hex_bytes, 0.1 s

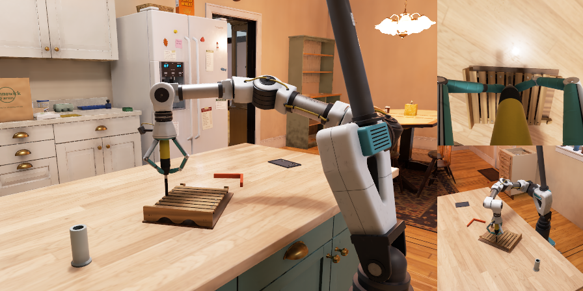R -183 345 1122, 0 100 1, 66 -1 75, 20, tips 0 -17 166, 15 8 166, -13 7 166. Base. Camera 446, 0 20 98, 100 1 0

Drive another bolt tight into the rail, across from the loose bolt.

8027FC809800800800F86800800800800800800800800800800800800
